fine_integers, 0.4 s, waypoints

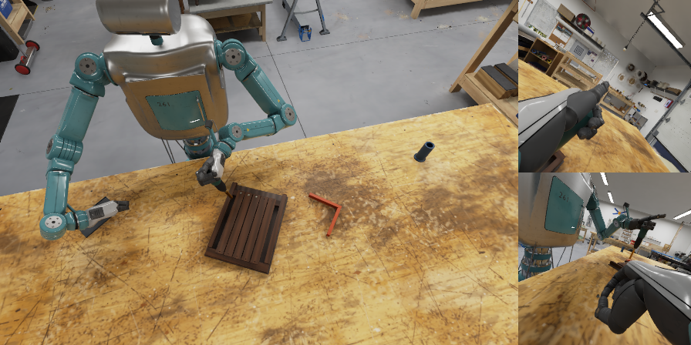R 461 -237 70, -46 24 -86, -6 95 30, 0, tips 17 39 106, 19 52 108, 6 43 69. L 528 57 276, 39 -91 -16, -92 -38 -12, 0, tips 65 -96 80, 22 -32 67, 5 -29 65. Base. Camera 965 223 961, -54 6 -84, 14 99 -3
46123,-23651,7011,1716,-26451,-3883,0,1745,3889,10643,1907,5177,10794,636,4324,6906,52786,5723,27631,15984,-11932,14769,0,6456,-9551,7989,2172,-3225,6743,497,-2859,6490,0,0,0

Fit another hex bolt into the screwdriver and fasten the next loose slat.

48167,-16701,9340,-2266,-23280,-7098,0,1775,3984,10572,1915,5055,10690,627,4349,6878,51978,529,30925,14192,-12170,13896,0,6455,-9613,8010,2227,-3575,6226,533,-3431,5752,2,-1,0
